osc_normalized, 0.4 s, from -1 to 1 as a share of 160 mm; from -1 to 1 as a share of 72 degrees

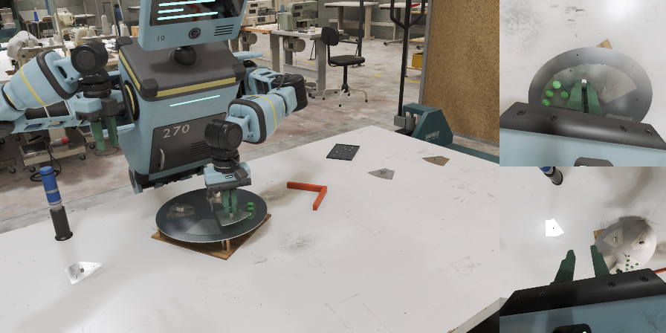R 350 -328 288, 0 1 -100, -46 89 1, 30. L 518 -91 90, 0 0 -100, -31 -95 0, 7. Base. Camera 1423 -567 645, -79 47 -39, 53 84 -6

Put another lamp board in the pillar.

[0.000, 0.000, 0.000, 0.000, 0.000, 0.000, 0.46, -0.001, 0.003, -0.096, 0.000, 0.000, 0.003, 1.00, 0.000, 0.000, 0.000]
